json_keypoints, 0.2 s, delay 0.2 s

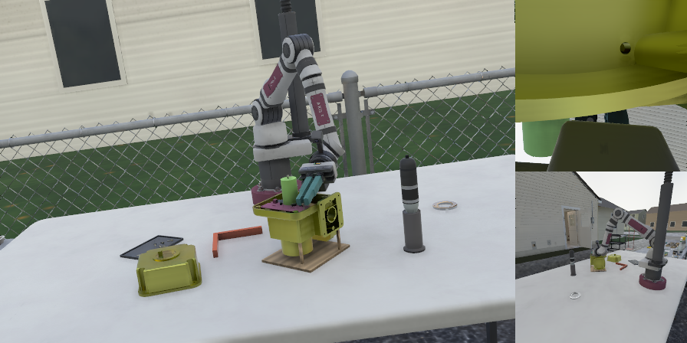R 540 45 912, 88 -40 -24, 42 90 4, 6. Camera 1689 -28 1258, -97 -2 -23, 2 99 -14
{"arm": {"points": [434.2, 93.7, 940.6, 534.8, 33.5, 911.7, 545.8, 57.2, 912.8]}}

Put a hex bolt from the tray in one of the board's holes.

{"arm": {"points": [434.2, 93.7, 937.6, 536.0, 36.2, 908.7, 544.6, 54.4, 909.6]}}
